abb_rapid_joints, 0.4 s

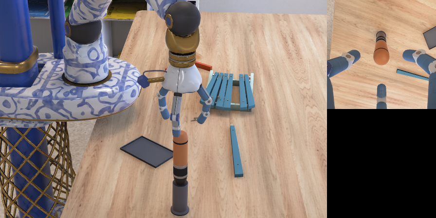R joints 54 40 -2 64 1 76 -136, 380 -465 264, 0 0 -100, 18 98 0, 79, tips 0 -48 146, 41 24 147, -41 24 147. Torso joints 520. Base. Camera 415 -1570 903, -6 87 -48, 100 7 0
MoveAbsJ [54.2,39.5,-2.2,64.2,1.5,76.5,-135.9], vmax, fine, tool0;
g_MoveTo 79.4;
Set_thumb [0.0,-47.6,146.2];
Set_index [41.5,23.9,146.7];
Set_middle [-41.1,24.0,146.7];
Set_torso [520.0];
Set_base [0.0,0.0,0.0];

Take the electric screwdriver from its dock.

MoveAbsJ [53.0,44.1,-2.7,64.0,-0.1,75.0,-134.6], vmax, fine, tool0;
g_MoveTo 75.5;
Set_thumb [0.0,-44.6,146.2];
Set_index [39.0,22.4,146.7];
Set_middle [-38.6,22.0,146.7];
